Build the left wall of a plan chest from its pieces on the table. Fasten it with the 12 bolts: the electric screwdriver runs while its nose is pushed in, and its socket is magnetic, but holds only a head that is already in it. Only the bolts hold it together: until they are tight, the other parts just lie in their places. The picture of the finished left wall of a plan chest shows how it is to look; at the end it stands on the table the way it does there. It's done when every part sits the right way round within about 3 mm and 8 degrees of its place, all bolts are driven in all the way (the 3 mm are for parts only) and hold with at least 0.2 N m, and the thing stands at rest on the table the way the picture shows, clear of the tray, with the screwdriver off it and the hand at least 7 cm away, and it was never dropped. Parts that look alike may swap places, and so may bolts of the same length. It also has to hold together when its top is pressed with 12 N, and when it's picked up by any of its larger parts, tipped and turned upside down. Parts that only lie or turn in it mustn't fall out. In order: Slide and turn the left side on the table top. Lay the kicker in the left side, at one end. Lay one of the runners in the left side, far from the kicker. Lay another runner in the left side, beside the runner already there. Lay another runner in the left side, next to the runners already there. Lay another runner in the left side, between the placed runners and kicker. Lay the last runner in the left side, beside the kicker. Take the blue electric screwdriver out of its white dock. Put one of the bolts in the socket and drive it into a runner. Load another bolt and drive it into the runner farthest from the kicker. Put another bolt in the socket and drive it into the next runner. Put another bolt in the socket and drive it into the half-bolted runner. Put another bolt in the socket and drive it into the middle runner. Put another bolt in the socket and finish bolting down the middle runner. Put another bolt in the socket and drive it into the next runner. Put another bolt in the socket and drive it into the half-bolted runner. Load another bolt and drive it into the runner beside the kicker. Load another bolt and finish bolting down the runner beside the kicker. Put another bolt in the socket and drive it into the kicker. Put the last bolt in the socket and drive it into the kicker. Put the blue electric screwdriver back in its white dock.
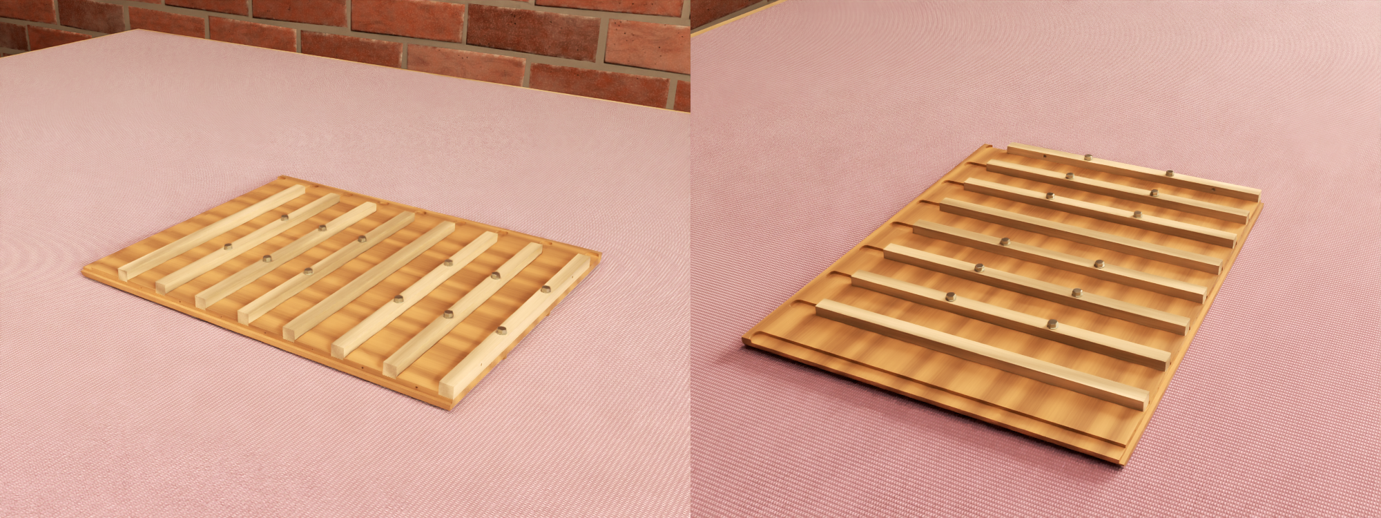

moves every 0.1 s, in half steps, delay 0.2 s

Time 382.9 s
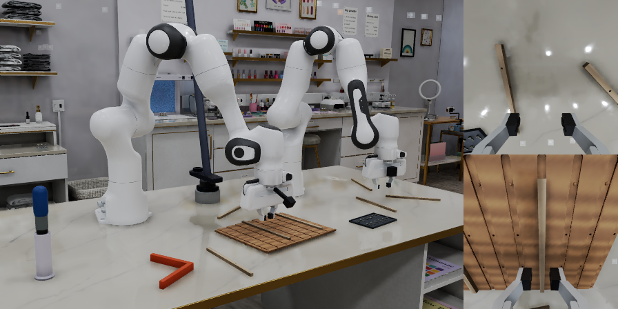C510 R529618610499600500423499436022e455481623 L652615710500600501589500546052e590472726

R497520503499500499500 L497512452514500506500
R496524501 L499514436519500510500
R496524501499498499500 L500514428521500511500
R497520500 L500512425521500511500
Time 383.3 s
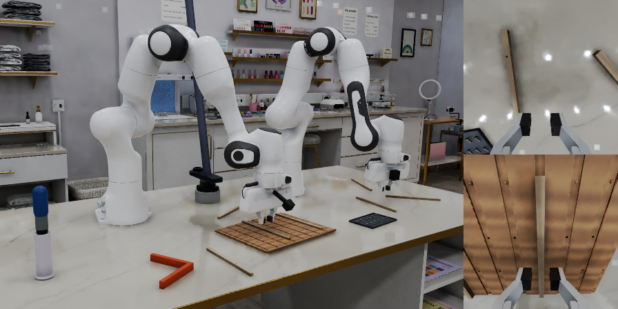C510 R528621610499600500423499436022e456482623 L652617702496600508589500545024e591473722

R499518501 L500512425521500511500
R500512500 L501512429519502510500
R500510500 L502516439516500509500
R500508500500500500478 L501520453512500508500
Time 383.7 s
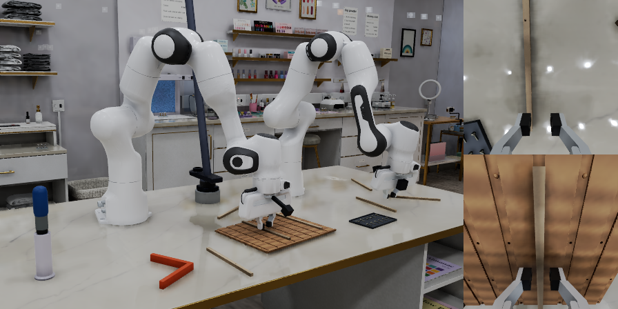C510 R528625610500600499424500435022e459484622 L652620687488597523589500546024e593478711

R500506500 L500524473
R500502500 L499522490
L500520497500500500500
L499516499
